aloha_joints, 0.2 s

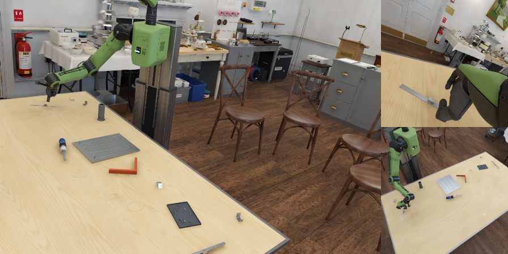R joints 4 37 81 -114 132, 319 -532 806, -2 -19 -98, -79 -60 13, 15, tips 17 26 107, 18 68 108, 6 44 74, -10 40 66. Torso joints 745. Base. Camera 1850 1052 1657, -85 -33 -40, -42 90 15
[0.070, 0.654, 1.412, -1.984, 2.303, 0.16, 0.017, 0.026, 0.107, 0.018, 0.068, 0.108, 0.006, 0.044, 0.074, -0.010, 0.040, 0.066, 0.745, 0.000, 0.000, 0.000]

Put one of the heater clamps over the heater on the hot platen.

[0.204, 0.636, 1.188, -1.964, 2.251, 0.14, 0.017, 0.027, 0.107, 0.018, 0.065, 0.108, 0.006, 0.044, 0.074, -0.010, 0.040, 0.066, 0.745, 0.000, 0.000, 0.000]
